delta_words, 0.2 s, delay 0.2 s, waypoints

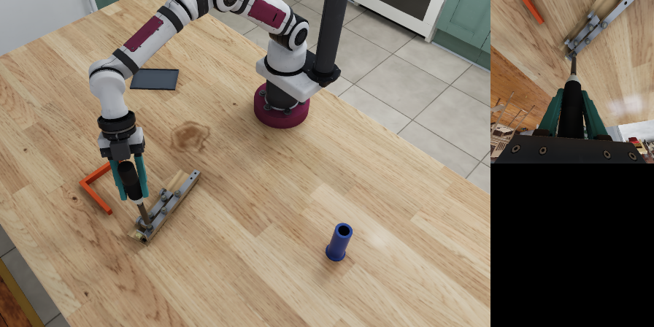R -235 732 472, 7 91 -40, 99 0 16, 33. Camera 940, 0 80 60, 100 0 0

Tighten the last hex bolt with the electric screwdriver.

R down 14 away 1 tipaway 0 close 13
